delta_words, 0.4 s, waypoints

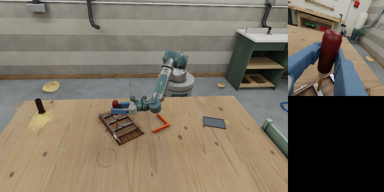R -156 702 904, -98 17 14, 14 0 99, 32. Base. Camera 1654, 2 56 82, 100 -3 0

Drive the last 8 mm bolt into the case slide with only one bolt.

R down 4 tipaway 1 close 9 B500500500
